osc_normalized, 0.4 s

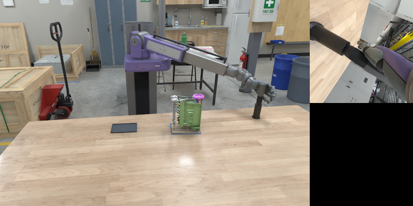R 627 675 149, 90 -30 -30, 29 95 -8, 0, tips 65 95 80, 23 88 110, 5 93 116, -14 87 110, -33 76 96. Base. Camera 1700 -74 659, -90 10 -42, 11 99 -1

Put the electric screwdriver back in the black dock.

[-0.092, 0.105, 0.028, 0.000, 0.000, 0.000, 1.00, 0.000, 0.000, 0.000, 0.000, 0.000, 0.000, 0.000, 0.000, 0.000, 0.000, 0.000, 0.000, 0.000, 0.000, 0.000, 0.000, 0.000, 0.000]
